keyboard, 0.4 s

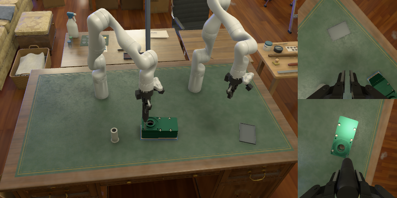R 10 1072 1003, 0 100 -1, 29 -1 -96, 36. L 481 1058 1098, 0 100 0, -61 0 -79, 10. Camera 1349, 2 71 70, 100 -2 0

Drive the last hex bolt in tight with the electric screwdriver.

R> f2 x36
